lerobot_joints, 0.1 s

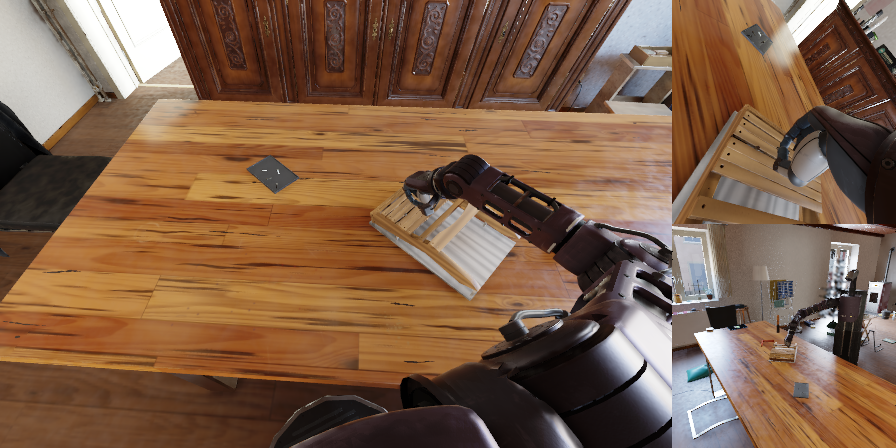R joints 7 65 -16 98 51 -49 9, 473 -400 104, 3 -13 -99, 99 13 1, 0, tips 15 34 90, 16 45 91, 5 37 57, -8 35 50, -18 34 45. Torso joints 698. Base. Head -24 53. Camera 118 -33 651, 55 -24 -80, -41 -91 0
{"j1.pos": 7.2, "j2.pos": 64.7, "j3.pos": -16.4, "j4.pos": 97.6, "j5.pos": 50.8, "j6.pos": -49.2, "j7.pos": 9.0, "grip.pos": 0, "thumb_x.pos": 14.7, "thumb_y.pos": 34.2, "thumb_z.pos": 89.9, "index_x.pos": 15.7, "index_y.pos": 45.0, "index_z.pos": 91.4, "middle_x.pos": 5.3, "middle_y.pos": 36.6, "middle_z.pos": 56.6, "ring_x.pos": -8.1, "ring_y.pos": 35.2, "ring_z.pos": 50.4, "little_x.pos": -18.1, "little_y.pos": 34.0, "little_z.pos": 45.5, "t1.pos": 697.8, "forward.pos": 0.0, "left.pos": 0.0, "turn_left.pos": 0.0, "pan.pos": -24.0, "tilt.pos": 53.1}

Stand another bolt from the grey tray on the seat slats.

{"j1.pos": 5.6, "j2.pos": 66.5, "j3.pos": -18.1, "j4.pos": 100.1, "j5.pos": 52.8, "j6.pos": -46.0, "j7.pos": 2.1, "grip.pos": 0, "thumb_x.pos": 14.8, "thumb_y.pos": 35.3, "thumb_z.pos": 89.1, "index_x.pos": 16.2, "index_y.pos": 43.7, "index_z.pos": 90.5, "middle_x.pos": 5.3, "middle_y.pos": 36.7, "middle_z.pos": 56.2, "ring_x.pos": -8.1, "ring_y.pos": 35.2, "ring_z.pos": 50.5, "little_x.pos": -17.5, "little_y.pos": 33.4, "little_z.pos": 45.0, "t1.pos": 697.8, "forward.pos": 0.1, "left.pos": 0.1, "turn_left.pos": 0.0, "pan.pos": -24.0, "tilt.pos": 53.1}
